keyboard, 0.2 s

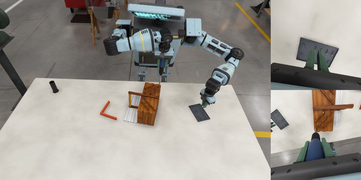R 171 717 921, 0 100 0, -100 0 4, 34. L 495 1002 824, 0 100 0, 32 0 -95, 10. Base. Camera 1823, 0 71 70, 100 0 0

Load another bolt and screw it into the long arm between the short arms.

R> f3 w2 x33
